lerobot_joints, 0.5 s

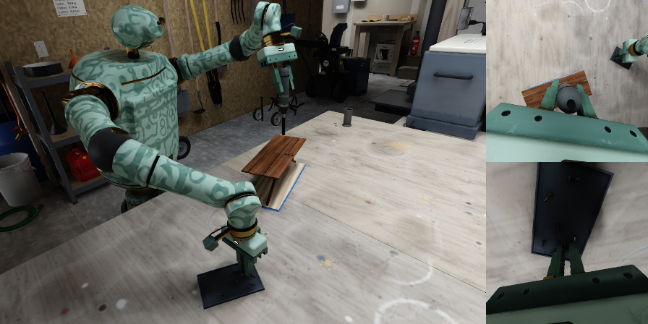R joints 102 42 -122 64 126 -73 -24, 596 -378 16, 0 -1 -100, -89 45 0, 11. L joints 116 12 -74 68 123 -109 53, 619 12 371, 31 -26 -91, -64 -77 0, 31. Torso joints 248. Base. Camera 782 -847 601, -30 82 -48, 95 31 -6
{"right_j1.pos": 102.3, "right_j2.pos": 41.9, "right_j3.pos": -121.7, "right_j4.pos": 64.1, "right_j5.pos": 125.6, "right_j6.pos": -73.4, "right_j7.pos": -24.1, "right_grip.pos": 10, "left_j1.pos": 115.8, "left_j2.pos": 12.0, "left_j3.pos": -74.0, "left_j4.pos": 68.2, "left_j5.pos": 123.4, "left_j6.pos": -108.8, "left_j7.pos": 53.2, "left_grip.pos": 28, "t1.pos": 247.6, "forward.pos": 0.0, "left.pos": 0.0, "turn_left.pos": 0.0}

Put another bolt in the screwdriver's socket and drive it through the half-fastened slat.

{"right_j1.pos": 102.1, "right_j2.pos": 41.9, "right_j3.pos": -121.7, "right_j4.pos": 64.0, "right_j5.pos": 125.6, "right_j6.pos": -73.4, "right_j7.pos": -24.2, "right_grip.pos": 7, "left_j1.pos": 115.9, "left_j2.pos": 12.0, "left_j3.pos": -73.9, "left_j4.pos": 68.2, "left_j5.pos": 123.5, "left_j6.pos": -108.8, "left_j7.pos": 53.3, "left_grip.pos": 0, "t1.pos": 247.7, "forward.pos": 0.0, "left.pos": 0.0, "turn_left.pos": 0.0}
